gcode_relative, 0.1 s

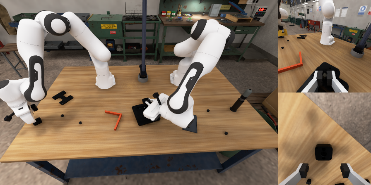R 458 -778 64, 0 -1 -100, -79 -62 0, 65. L 445 -4 165, -70 -70 -13, -71 70 10, 8. Camera 991 -105 770, -72 5 -69, 6 100 1

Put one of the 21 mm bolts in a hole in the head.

T2 G91 G1 X0.0 Y0.0 Z0.0 A0.0 B0.0 C0.0 S23.0
